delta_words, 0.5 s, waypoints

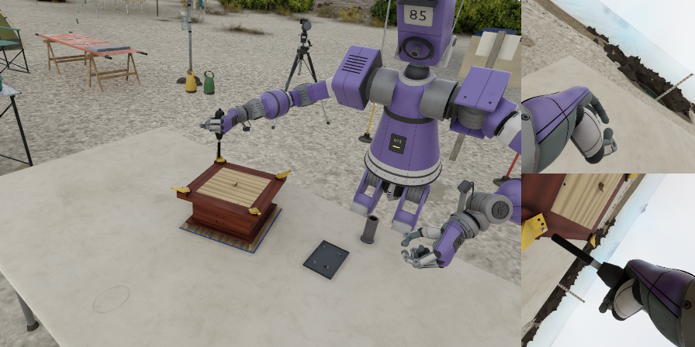R -178 470 1158, -100 9 -3, 3 8 -100, 0, tips 12 51 118, 20 32 117, 7 41 73, -10 38 70. L 363 517 605, -82 48 31, 22 -24 95, 3, tips 18 -34 106, 18 -60 108, 6 -44 74, -10 -40 66. Base. Camera 763, 4 49 87, 100 -7 0

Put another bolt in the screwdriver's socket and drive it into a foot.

R up 32 tipaway 0t517519489i502492495m500500496r500501495 L right 5 down 27 away 13 tipnear 27 cw 19 tipleft 1t500500501i500500500m500501499r500500500 B500500500
